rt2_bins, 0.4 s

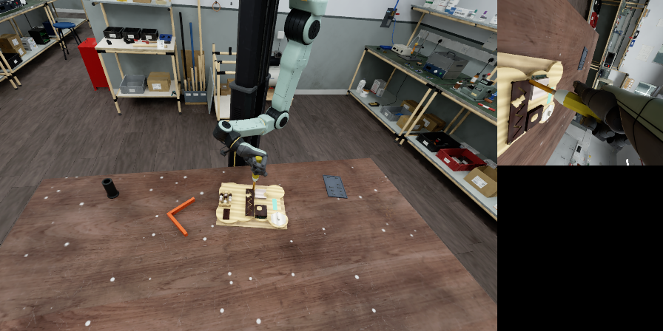R 154 -423 920, 61 -68 -40, 71 70 -9, 0, tips 80 115 95, 28 41 85, 6 39 70, -16 37 60. Base. Camera 347 -1039 1592, -28 68 -68, 89 45 9

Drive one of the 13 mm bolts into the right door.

0 128 128 128 128 128 128 255 128 128 128 128 128 128 128 128 128 128 128 128 128 128 128
